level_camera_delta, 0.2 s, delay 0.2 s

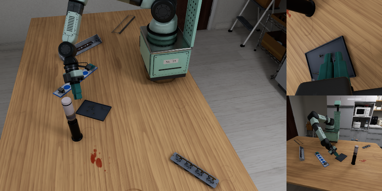R -300 793 803, 20 76 -62, -76 52 40, 6. Camera 859, 1 70 72, 100 -2 0

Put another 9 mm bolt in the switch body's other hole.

R473498516514526485494
